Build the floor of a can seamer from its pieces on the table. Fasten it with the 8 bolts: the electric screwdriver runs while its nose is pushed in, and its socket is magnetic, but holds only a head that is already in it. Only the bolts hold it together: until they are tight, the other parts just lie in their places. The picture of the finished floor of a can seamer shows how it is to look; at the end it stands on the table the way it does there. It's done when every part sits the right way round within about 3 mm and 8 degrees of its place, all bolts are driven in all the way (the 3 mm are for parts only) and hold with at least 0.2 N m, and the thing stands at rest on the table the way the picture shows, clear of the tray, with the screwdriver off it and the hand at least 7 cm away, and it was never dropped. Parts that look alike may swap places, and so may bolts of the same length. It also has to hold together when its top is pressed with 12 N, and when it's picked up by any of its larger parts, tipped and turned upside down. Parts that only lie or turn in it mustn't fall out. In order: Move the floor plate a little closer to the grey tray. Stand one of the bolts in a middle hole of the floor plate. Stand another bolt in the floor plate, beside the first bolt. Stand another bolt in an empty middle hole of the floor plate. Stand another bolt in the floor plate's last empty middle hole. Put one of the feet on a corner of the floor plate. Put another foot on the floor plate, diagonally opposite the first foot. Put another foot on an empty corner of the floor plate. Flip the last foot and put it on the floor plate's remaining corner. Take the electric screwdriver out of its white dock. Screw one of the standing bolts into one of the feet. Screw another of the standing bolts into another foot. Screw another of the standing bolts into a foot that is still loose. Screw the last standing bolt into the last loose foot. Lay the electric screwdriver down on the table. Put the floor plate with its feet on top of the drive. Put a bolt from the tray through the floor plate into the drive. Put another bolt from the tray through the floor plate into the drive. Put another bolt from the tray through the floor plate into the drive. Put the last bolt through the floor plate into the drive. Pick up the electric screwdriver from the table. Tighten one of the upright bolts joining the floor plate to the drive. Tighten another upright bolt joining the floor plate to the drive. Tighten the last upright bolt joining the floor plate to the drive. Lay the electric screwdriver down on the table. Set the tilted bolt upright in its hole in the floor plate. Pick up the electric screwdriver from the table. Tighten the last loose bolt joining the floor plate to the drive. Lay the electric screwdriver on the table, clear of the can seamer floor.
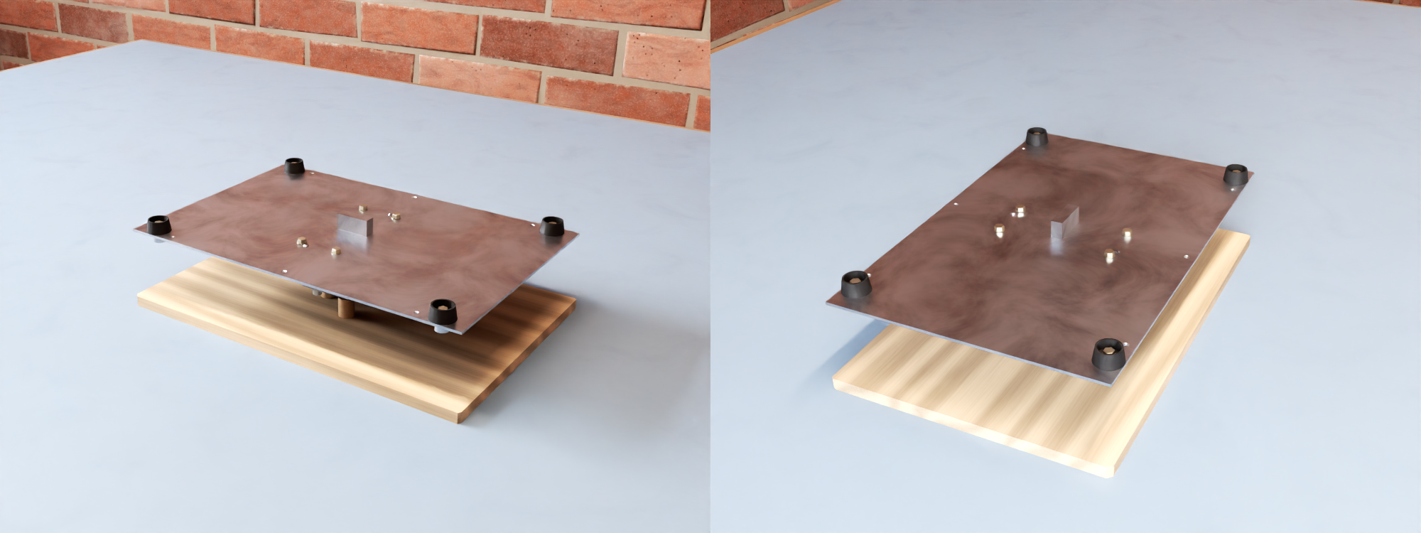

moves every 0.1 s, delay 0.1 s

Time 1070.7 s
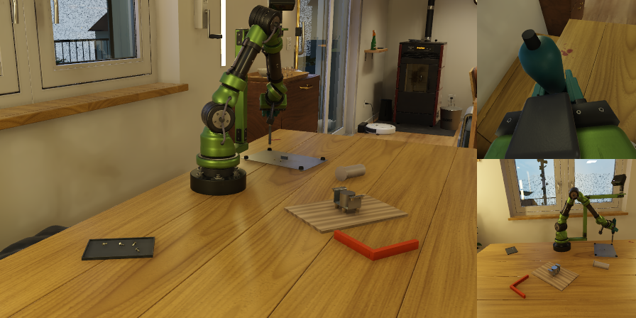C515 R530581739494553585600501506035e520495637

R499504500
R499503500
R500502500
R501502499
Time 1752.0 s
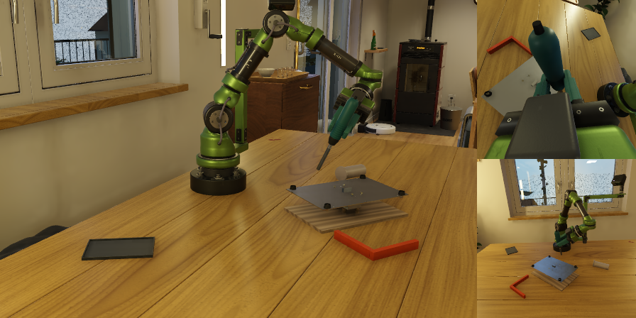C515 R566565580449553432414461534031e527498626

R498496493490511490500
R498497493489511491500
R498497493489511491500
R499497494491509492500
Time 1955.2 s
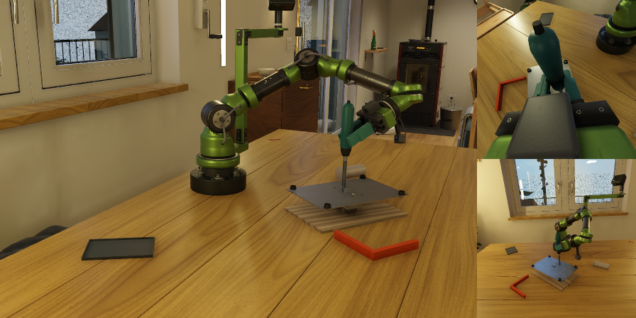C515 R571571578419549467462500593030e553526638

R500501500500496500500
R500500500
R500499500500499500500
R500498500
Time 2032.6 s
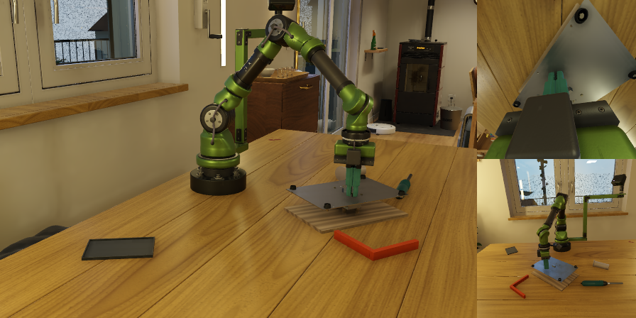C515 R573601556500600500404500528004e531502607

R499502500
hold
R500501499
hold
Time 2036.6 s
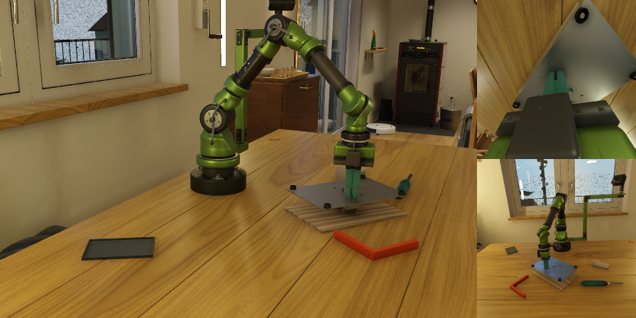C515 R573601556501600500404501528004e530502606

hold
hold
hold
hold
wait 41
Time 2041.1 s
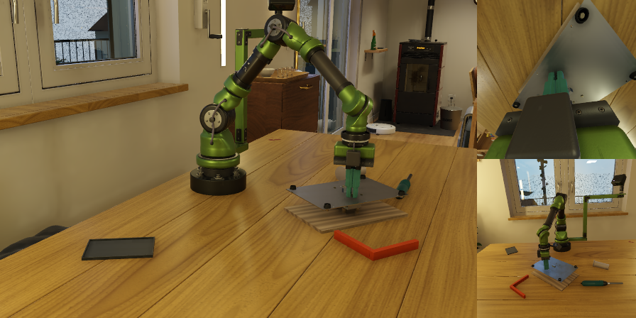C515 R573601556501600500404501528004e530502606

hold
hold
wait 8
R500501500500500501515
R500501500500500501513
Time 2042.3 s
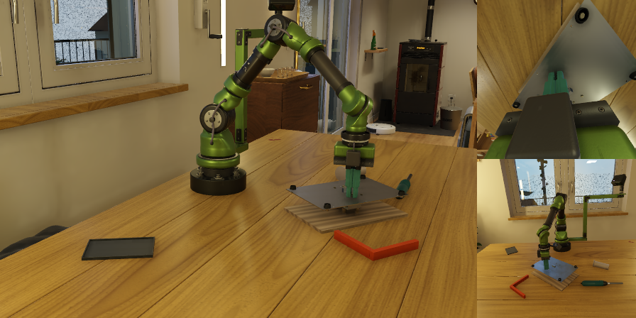C515 R573601556501600500404501528004e530502606

hold
hold
hold
hold
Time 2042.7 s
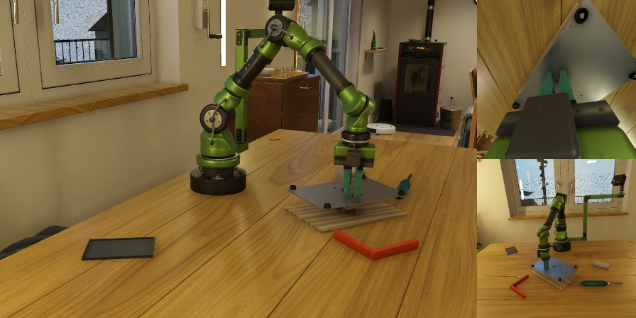C515 R573602556500600500404500528018e531502606

R500499500
hold
hold
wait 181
R501497500
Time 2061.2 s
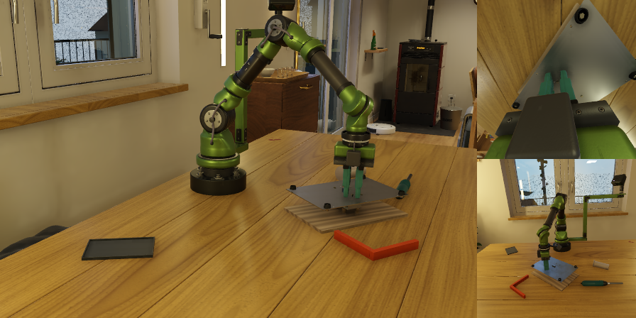C515 R573602556500600500404500528017e531502606

R502490501
R505482504500500500533
R511477509
R518477515500502500500
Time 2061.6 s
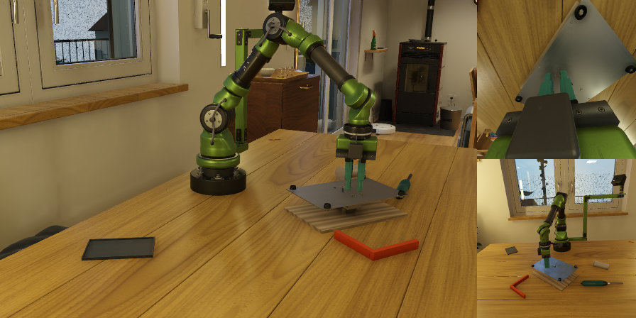C515 R575596558500600500404500528019e529501607

R525479522500503500500
R530483527500503500500
R534488530500503500500
R536493532500503500500
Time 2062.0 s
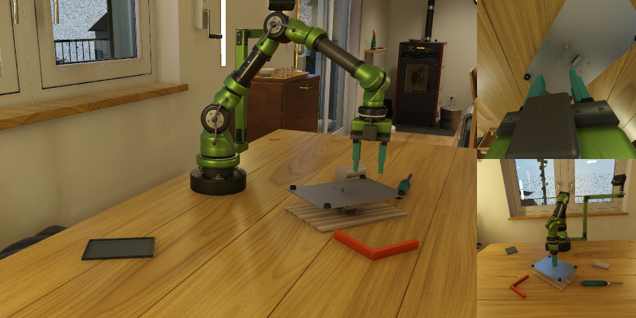C515 R587587568500600500405500532050e530500612

R536497534500502500500
R535500536502503499500
R533502538507503497500
R532506538512503495500
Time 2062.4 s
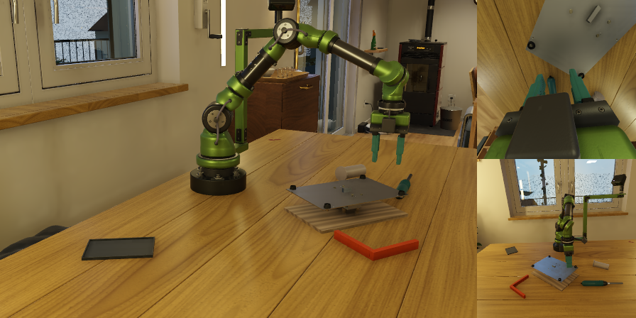C515 R602586583501600503407500536050e536504617

R529510537515503493500
R526514537516503492500
R525517537516503492500
R523519534515503493500
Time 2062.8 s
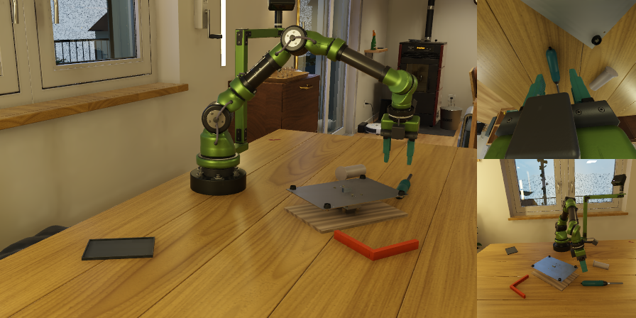C515 R615591600511596524408500540050e541509616

R520519530514502494500
R516519525511502494500
R512518520508502496500
R508517515505501497500
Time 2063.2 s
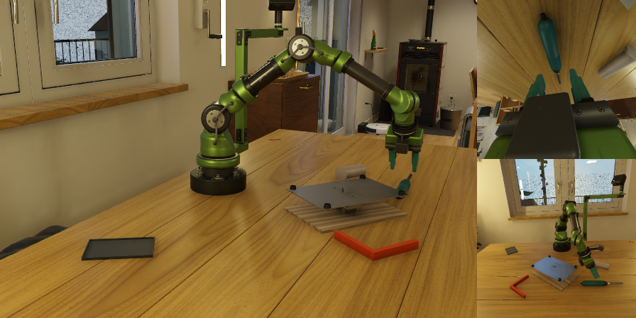C515 R623600613520589541410500543050e546514614

R505515508
R503510504
hold
R500501500
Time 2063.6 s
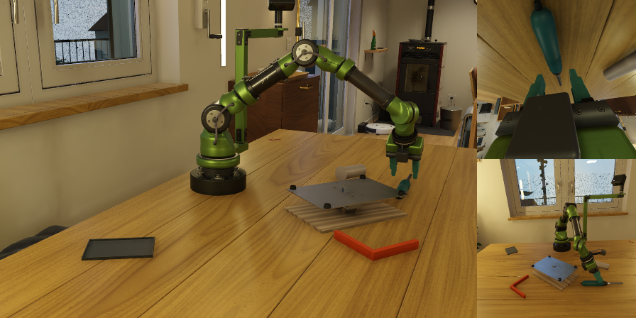C515 R625605617521587544410500544050e548517614

hold
hold
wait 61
R500505500
R500510500
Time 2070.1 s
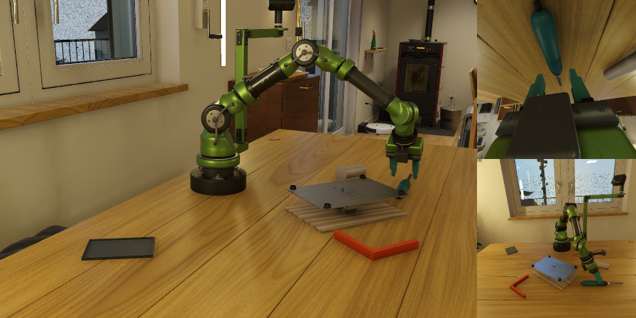C515 R625605616522587544410500544050e548517614

R501513500
R501514501500500501500
R501513501
R500511500
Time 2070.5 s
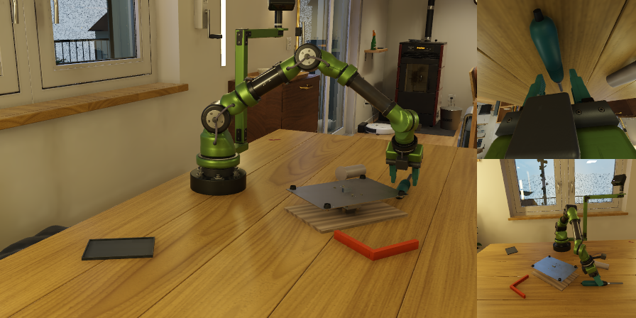C515 R625611617521587544410499543050e550520613

R500509500
R500507500
R500505500
R500504500
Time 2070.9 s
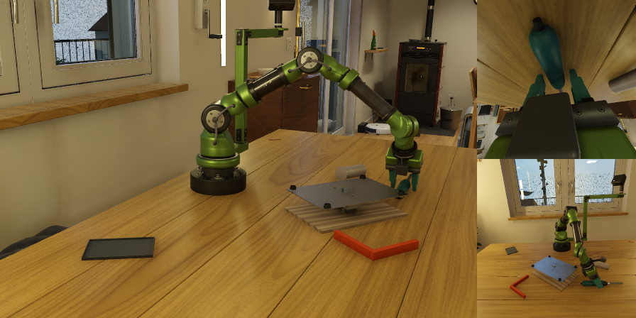C515 R625615617521588544410500543050e551522613

hold
R500501500500500500460
R500500500500500500460
R500500500500500500460
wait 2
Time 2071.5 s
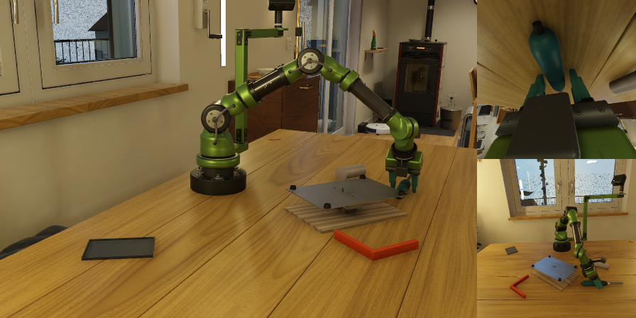C515 R625616617521588544410499544050e552523613

R500500500500500500460
hold
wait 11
Re499499496
hold
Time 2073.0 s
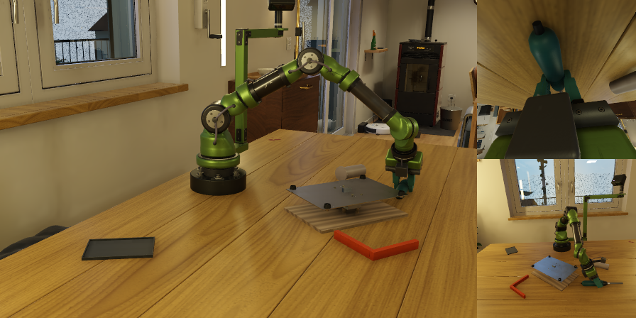C515 R625616617521588544410500544030e552523613

hold
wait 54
R500498500
R500490501
R500479501
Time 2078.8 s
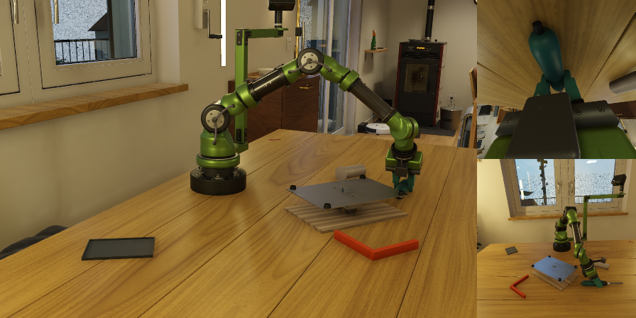C515 R625615617521588544410499544030e551523612

R500467500
R500460499
R501454500
R499454496499501500500
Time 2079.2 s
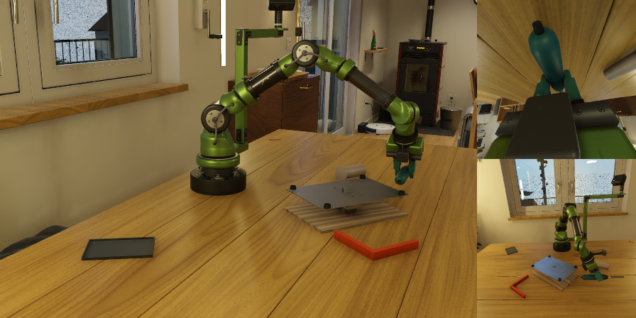C515 R625603617521588544410500544030e547517613

R490460482496502502500
R481469469493504504500
R478477466489506506500
R477481467486506509500
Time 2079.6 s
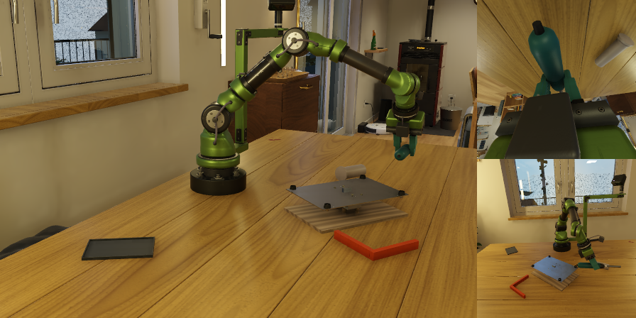C515 R621585610520591538412500547030e541509614

R477481470485506510500
R478481472484506510500
R479481474485505510500
R480481475485505510500
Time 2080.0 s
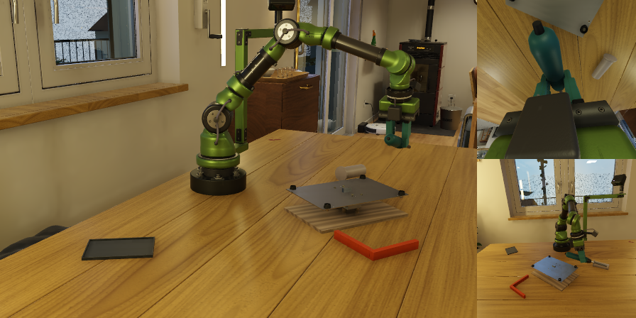C515 R611577596509598515417499555030e536504618

R480481477485506511500
R480482479486506511500
R481484480486506511500
R482485480486506512500
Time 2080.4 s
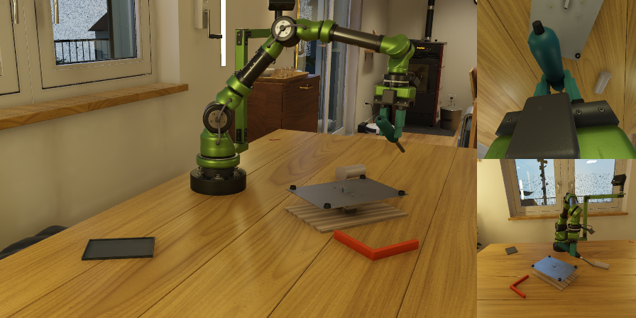C515 R602569586494600493422500562030e535503621

R483486481487506513500
R483486482487506513500
R483487484487506513500
R483488485487505513500
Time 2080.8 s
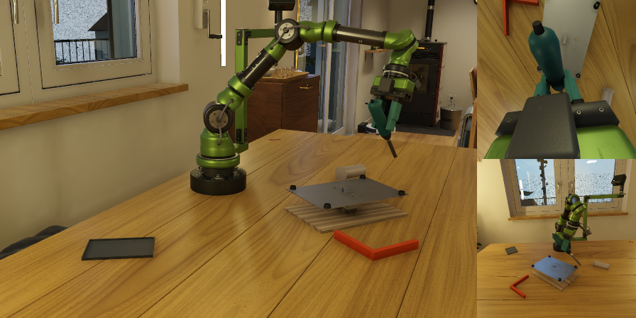C515 R594562577474593474428499570030e538505624

R484489485488505513500
R485490485488506513500
R484491486488506514500
R485493487489506514500
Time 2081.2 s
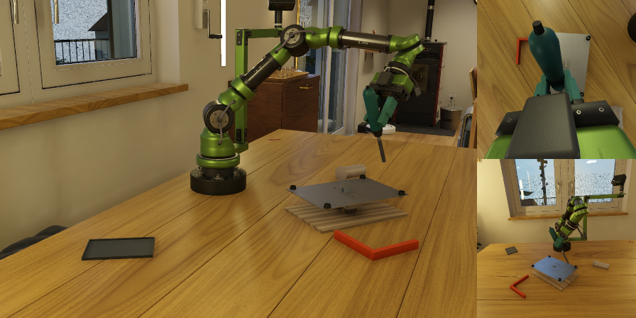C515 R587558571454580461435500576030e542510626

R486497488489506514500
R486502488490506514500
R485508488491506513500
R485512487493505511500
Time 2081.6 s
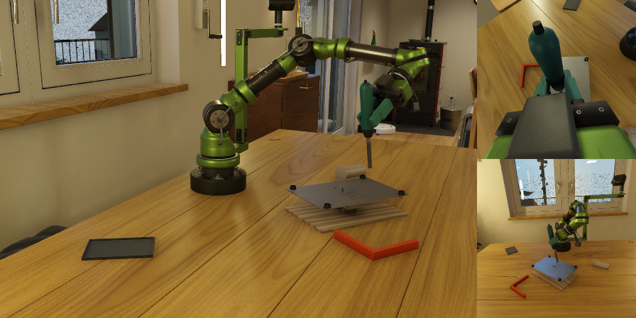C515 R580557565435561454442499581030e548517627

R486515487495504507500
R487516488497502504500
R491515492499501502500
R495511496
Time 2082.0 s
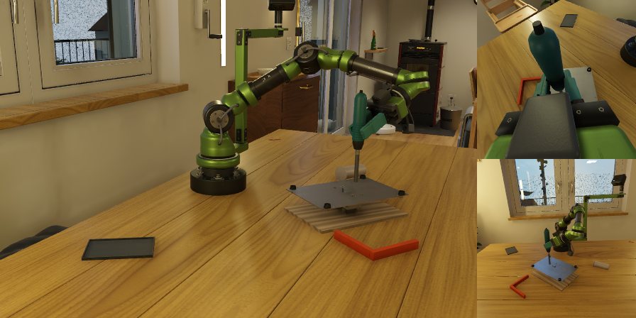C515 R574563559426549454447500585030e551521626

R497505499
R499501500
hold
hold
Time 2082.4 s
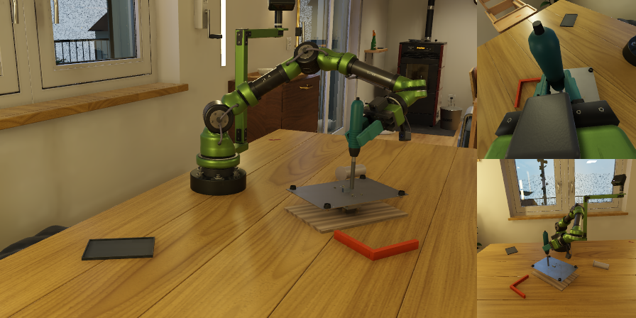C515 R572566558425549454448499585030e551521626

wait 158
R501502499
R501505498
R501505499
R500504500
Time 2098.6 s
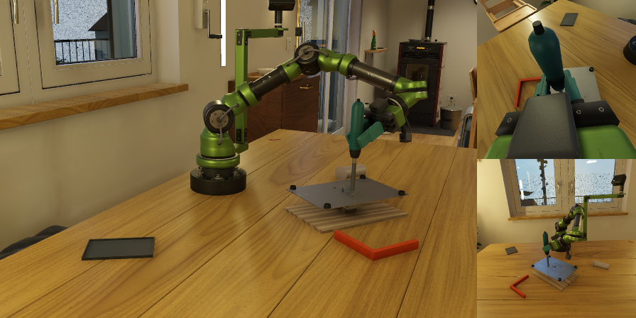C515 R573567558425549454448500585030e552522625

R500503500
R500502500
hold
hold
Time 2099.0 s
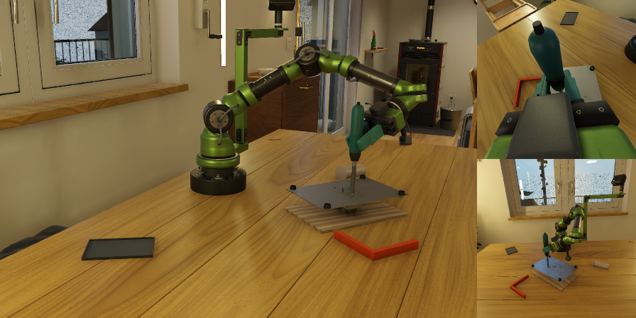C515 R573569558425549454447500585030e552522625

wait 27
R500500500
R500501500
hold
R500501500
hold
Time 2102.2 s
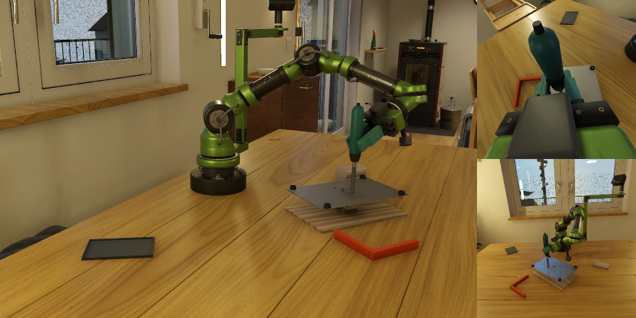C515 R573569558425549454448500585030e552523625

hold
R500500500
hold
hold
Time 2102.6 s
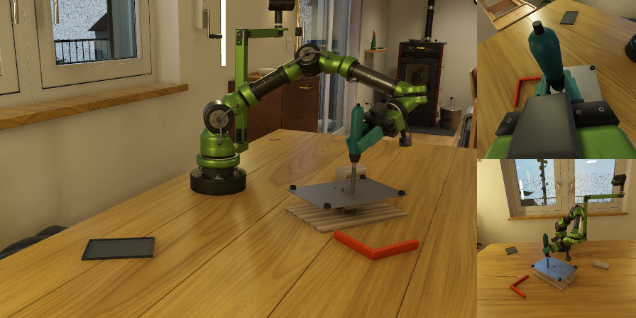C515 R573570558425549454448500585030e552523625

hold
hold
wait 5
Re503506506
hold
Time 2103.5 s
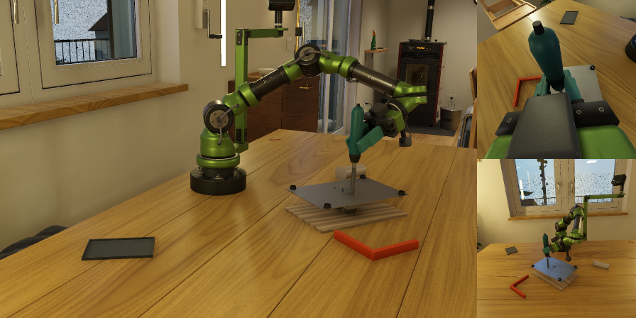C515 R573570558425549454448499585030e552523625

hold
hold
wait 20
R500500501
hold
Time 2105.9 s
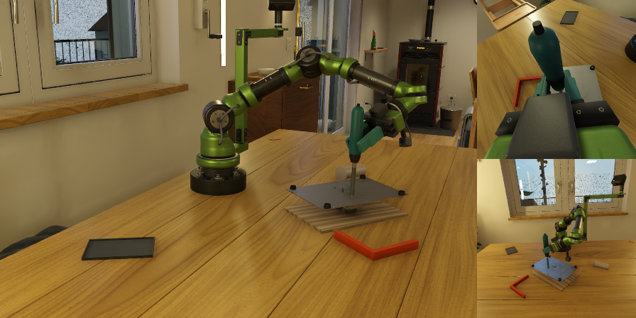C515 R573570558425549454448499585030e553524627

R501501500
R501502500
hold
R501504501
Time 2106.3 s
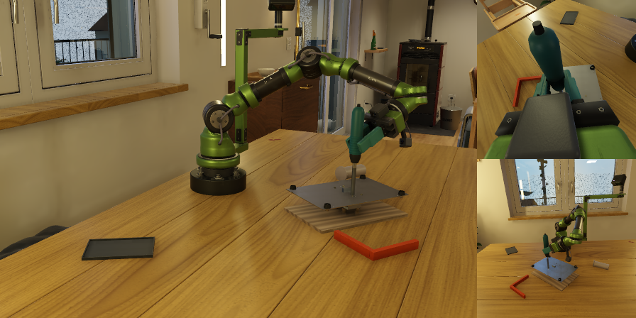C515 R573570558425548454448499585030e553524627

hold
R500504501
R500504501
hold
